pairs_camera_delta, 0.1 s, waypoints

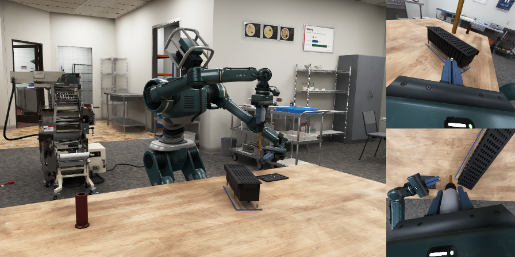R 313 -36 1583, -3 99 14, -71 8 -70, 35. L 349 151 1669, -64 29 -71, -76 -11 64, 2. Base. Camera 502, 2 -99 -14

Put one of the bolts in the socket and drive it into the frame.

R: position x=+17 y=-2 z=+14 rotation rx=+0.1 ry=-0.1 rz=-0.2 grip=-35 | L: position x=+1 y=+0 z=+0 rotation rx=+0.3 ry=+0.3 rz=-0.1 grip=+2 | base forward=+0 left=+0 turn_left=+0.0
